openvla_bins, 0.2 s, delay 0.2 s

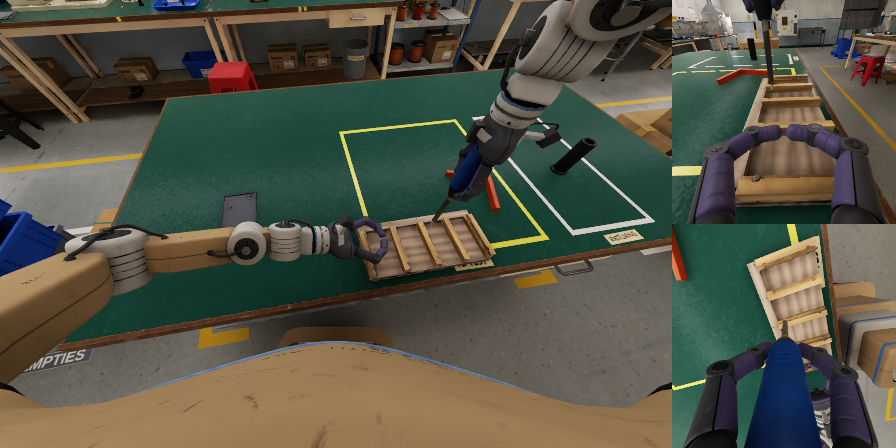R 247 -76 451, -4 54 84, -17 82 -54, 24, tips 0 -20 146, 0 21 147. L 120 33 530, 96 -1 30, 17 82 -54, 4, tips 0 10 130, 0 -10 130. Base. Head 0 57. Camera 525, 0 -54 -84

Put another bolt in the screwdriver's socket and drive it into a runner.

141 127 135 128 129 127 19 128 128 128 128 128 128 137 129 131 128 128 128 8 128 128 128 128 128 128 128 128 128 128 128
